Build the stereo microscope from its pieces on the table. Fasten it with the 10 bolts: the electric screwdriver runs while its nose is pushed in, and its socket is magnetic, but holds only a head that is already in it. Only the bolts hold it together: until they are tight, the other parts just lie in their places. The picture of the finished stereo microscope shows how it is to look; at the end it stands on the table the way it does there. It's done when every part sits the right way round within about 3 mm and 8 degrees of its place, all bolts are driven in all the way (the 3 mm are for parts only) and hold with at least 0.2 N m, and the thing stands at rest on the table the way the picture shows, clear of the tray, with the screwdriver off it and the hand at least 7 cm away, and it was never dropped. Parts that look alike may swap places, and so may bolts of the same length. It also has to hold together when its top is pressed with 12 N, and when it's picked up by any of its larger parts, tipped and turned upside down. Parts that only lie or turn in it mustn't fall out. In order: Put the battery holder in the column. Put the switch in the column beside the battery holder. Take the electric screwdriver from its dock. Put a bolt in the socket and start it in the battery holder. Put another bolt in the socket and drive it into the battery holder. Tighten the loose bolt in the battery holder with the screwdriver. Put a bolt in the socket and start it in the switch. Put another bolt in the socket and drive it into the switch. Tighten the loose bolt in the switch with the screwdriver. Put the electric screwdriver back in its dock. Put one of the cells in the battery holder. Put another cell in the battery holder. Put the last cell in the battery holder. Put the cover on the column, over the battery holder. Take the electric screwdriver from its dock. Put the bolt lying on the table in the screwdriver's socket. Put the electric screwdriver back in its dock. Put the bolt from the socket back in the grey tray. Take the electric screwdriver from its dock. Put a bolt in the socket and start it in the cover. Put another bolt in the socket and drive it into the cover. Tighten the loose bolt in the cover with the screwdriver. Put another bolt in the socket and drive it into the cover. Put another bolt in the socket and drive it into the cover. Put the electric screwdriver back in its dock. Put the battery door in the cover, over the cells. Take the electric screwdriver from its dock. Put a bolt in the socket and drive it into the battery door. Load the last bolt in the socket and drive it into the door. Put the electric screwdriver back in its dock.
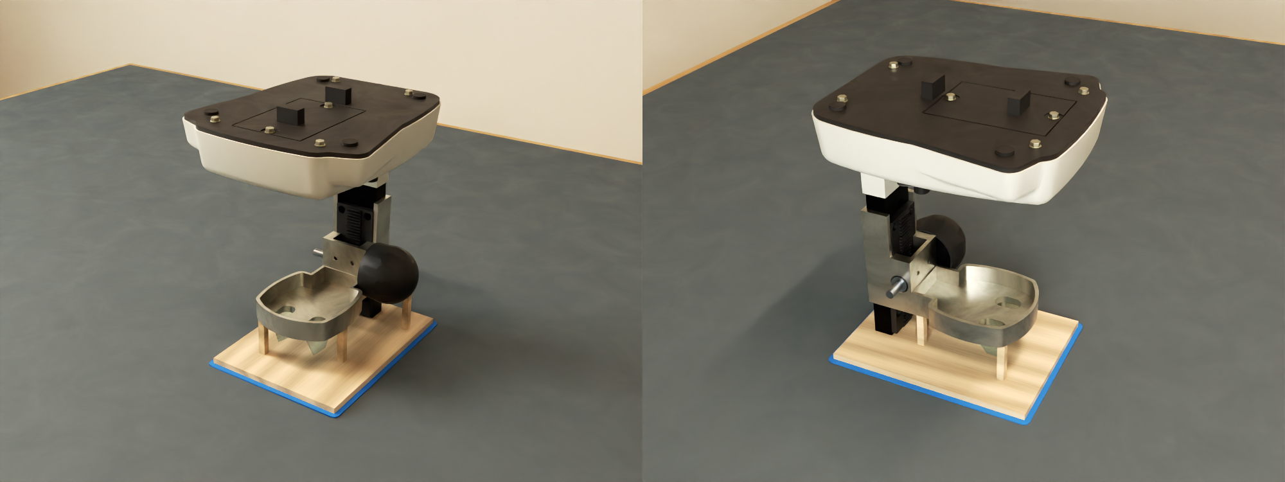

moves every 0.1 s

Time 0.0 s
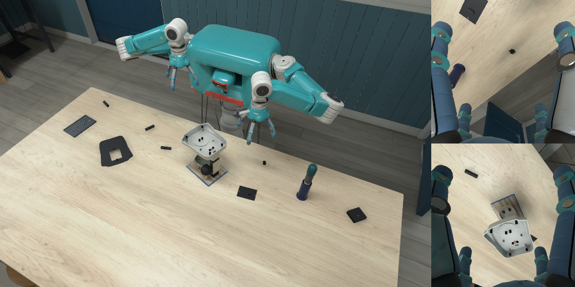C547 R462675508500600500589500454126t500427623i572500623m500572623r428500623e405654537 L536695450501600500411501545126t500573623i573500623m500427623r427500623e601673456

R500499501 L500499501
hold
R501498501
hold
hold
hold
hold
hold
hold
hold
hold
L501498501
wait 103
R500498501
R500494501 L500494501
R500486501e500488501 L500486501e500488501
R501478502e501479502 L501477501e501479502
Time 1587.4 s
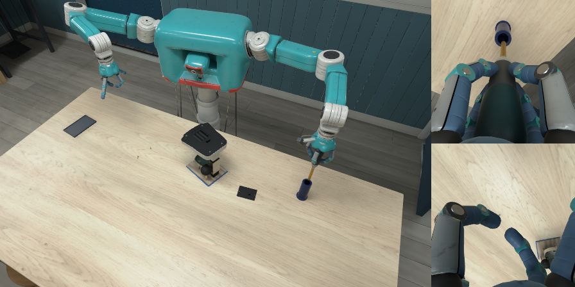C547 R382693521501600500595499470012t500487611i596500608m500512611r405500610e340636580 L589702419500600500420500560022t500517623i516500623m500481622r482500622e606650490

Lt501477486i467497476m504533477r528497482
Lt501477486i467497476m504533477r528497482
Lt501477486i467497476m504532478r528497482
Lt501477486i467497476m504532478r528497482
Lt501477486i467497476m504533477r528497482
L499502500t501477486i467497476m504533477r528497482
L498509500t501477486i467497476m504533477r528497482
L498516500500500501500t501477486i467497476m504532478r528497482
L499520500t501477486i467497476m504532478r528497482
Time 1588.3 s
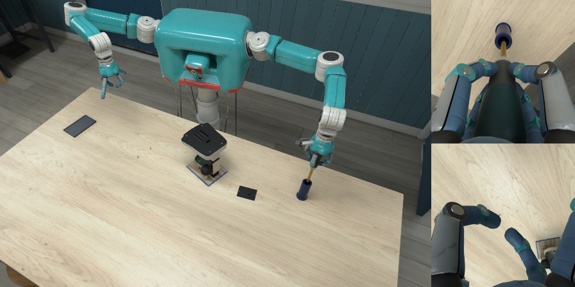C547 R382693521501600500595499470012t500487611i596500608m500512611r405500610e340636580 L589706419500600500420500560022t500517623i516500623m500481622r482500622e606652490

L500524501t501477486i467497476m504533477r528497482
L500529501t501477486i467497476m504533477r528497482
L499532500499500500500t501477486i467498476m504533477r528497482
L499533499t501477486i467498476m504532478r528497482
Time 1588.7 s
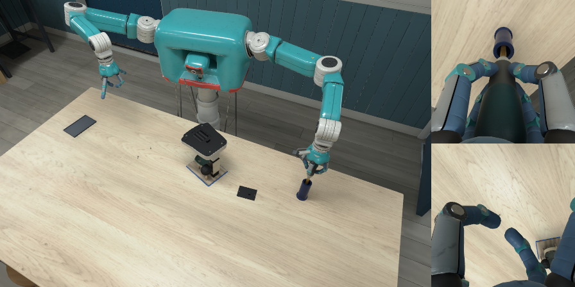C547 R382693521501600500595499470012t500487611i596500608m500512611r405500610e340636580 L588718419499600500420499560022t500517623i516500623m500481622r482500622e606657489

L500528499t501477486i467498476m504532478r528497482
L500521500t501477486i467498476m504533477r528497482
L500514501t501477486i467498476m504533477r528497482
L500509502t501477486i467498476m504533477r528497482
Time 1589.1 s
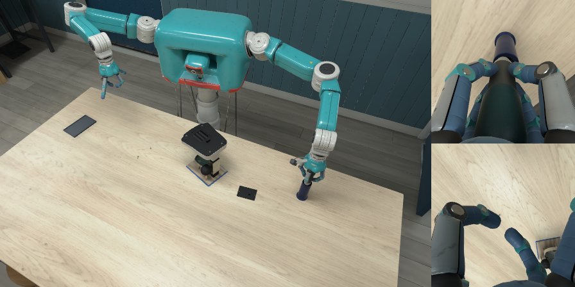C547 R382693521501600500595499470012t500487611i596500608m500512611r405500610e340636580 L588730418499600499420500560022t500517623i516500623m500481622r482500622e605661488

L500510502t501477486i467498476m504532478r528497482
L500513501t501477486i468497477m504532478r528497482
Lt500476485m500532479r530500479
hold
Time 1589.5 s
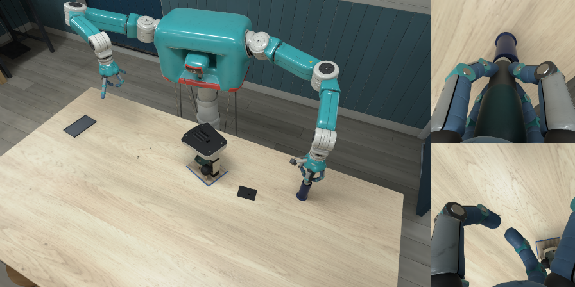C547 R382693522501600499595499470012t500487611i596500608m500512611r405500610e340636580 L588730418499600497420500560022t500517622i516500623m500481622r482500621e605662488

L500513501
Lr530500480
hold
Lt500486493i480500489m500519491r518500491
Lt500499499i498500499m500502499r502500499
Lt500501500i501500500m500499500r499500500
L500513501t500502500i503500500m500498500r498500500
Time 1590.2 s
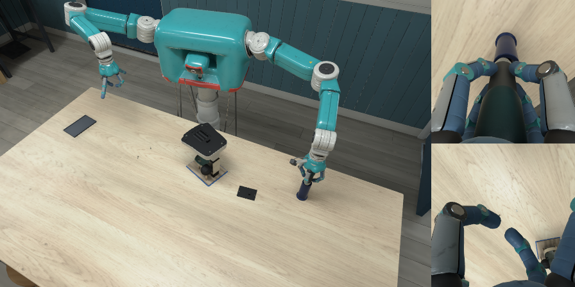C547 R382693521501600500595499470012t500487611i596500608m500512611r405500610e340637580 L588731418499600498420500560026t500519623i518500623m500479622r480500622e604662488

Lt500503500i503500500m500497500r497500500
Lt500507500i509500500m500493500r493500500
Lt500517500i518500500m500483501r482500501
Lt500523500i524500500m500477501r476500501
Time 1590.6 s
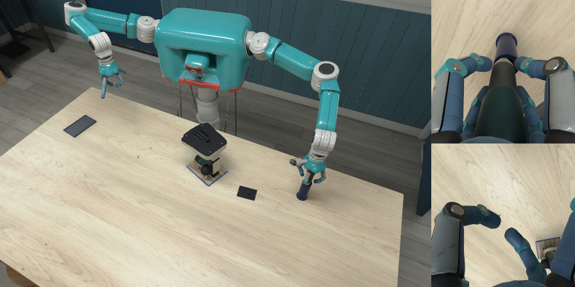C547 R382693521501600499595499470012t500487611i596500608m500512611r405500610e340637580 L588731418499600497420500560040t500526623i525500623m500473622r473500622e604662488

Lt500522500i524500500m500478501r477500501
Li516500500m500486500r486500500
Lt500507500
hold
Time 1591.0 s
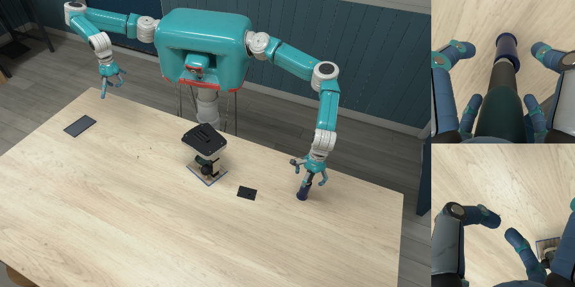C547 R382693521501600499595499470012t500487611i596500608m500512611r405500610e340637580 L588731418499600497420500560083t500548623i548500623m500452623r452500623e604662488

hold
hold
hold
hold
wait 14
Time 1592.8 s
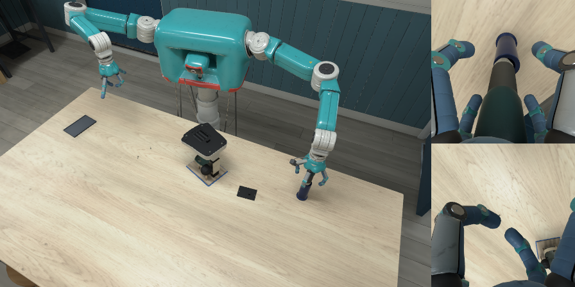C547 R382693521501600499595499470012t500487611i596500608m500512611r405500610e340636580 L588731418499600497420500560083t500548623i548500623m500452623r452500623e604662488

hold
hold
hold
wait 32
L500508502
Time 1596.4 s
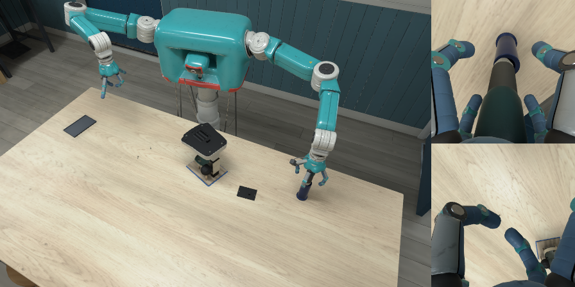C547 R382693521501600499595499470012t500487611i596500608m500512611r405500610e340636580 L588731418499600497420500560083t500548623i548500623m500452623r452500623e604662488

L500502502
L501493502
L501482502
L501472501
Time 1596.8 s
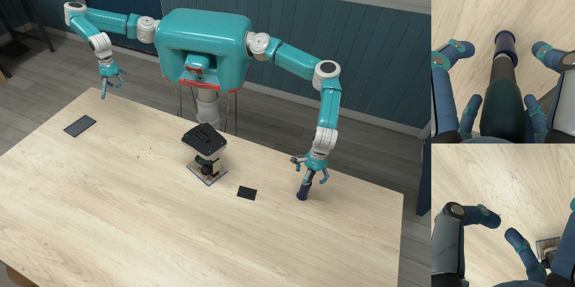C547 R382693521501600500595499470012t500487611i596500608m500512611r405500610e340637580 L588726418499600499420500560083t500549623i548500623m500452623r452500623e605660488

L501469502
L501470502
L500471502
L499472502
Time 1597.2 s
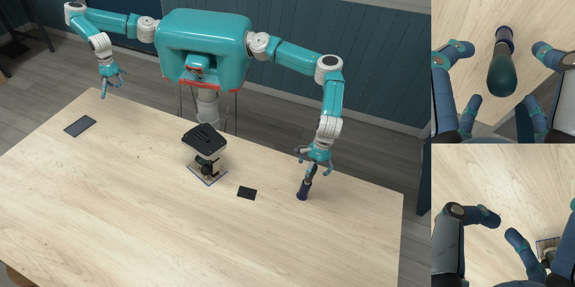C547 R382693521501600500595499470012t500487611i596500608m500512611r405500610e340636580 L589714419499600499420500560083t500549623i548500623m500452623r452500623e606655490

L499477501
L500483500
L500491500
hold
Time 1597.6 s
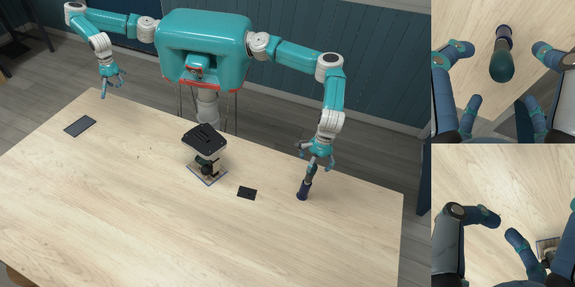C547 R382693521501600500595499470012t500487611i596500608m500512611r405500610e340636580 L588709419499600499420500560083t500549623i548500623m500452623r452500623e606653490

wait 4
Lt500498500i498500500m500502500r502500500
L496496501t500490500i490500500m500510500r510500500
L488492502500498500500t500488500i488500500m500512500r512500500
L474491503500496500500t500488500i488500500m500512500r512500500
